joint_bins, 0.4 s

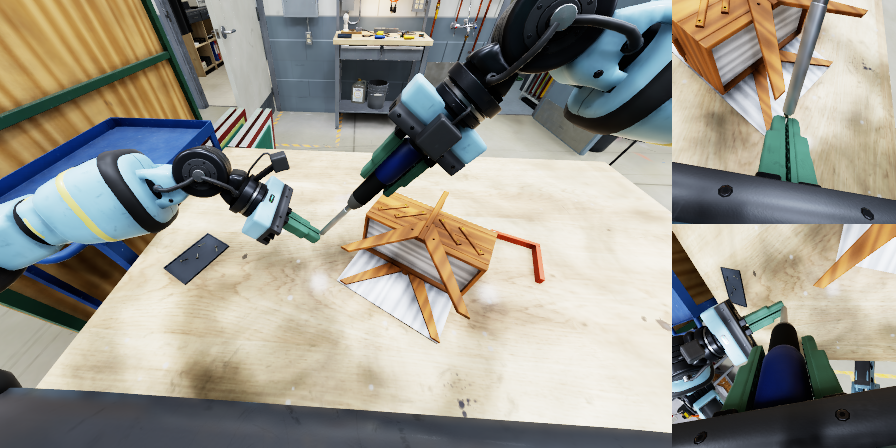R joints 132 38 -85 105 -61 68 80, 469 -45 347, 0 58 -82, -21 -80 -56, 34. L joints 102 47 -76 112 -75 55 -33, 468 64 210, 0 -73 -68, -100 0 0, 1. Torso joints 404. Base. Head 3 48. Camera 194 4 547, 67 4 -74, 5 -100 0

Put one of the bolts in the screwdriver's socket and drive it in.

148 128 111 126 142 121 205 56 132 128 130 130 129 130 131 1 122 128 128 128 128 128
